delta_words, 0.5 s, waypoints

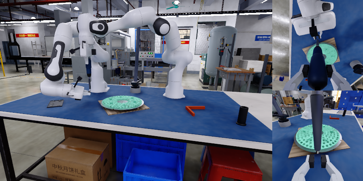R -317 277 1010, 95 17 25, 26 0 -97, 14. L -309 70 1013, 1 100 -1, -6 1 100, 36. Camera 380, 0 24 97, 100 -1 0

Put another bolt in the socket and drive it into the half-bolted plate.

R right 0 tipaway 0 L up 4 cw 1 close 9
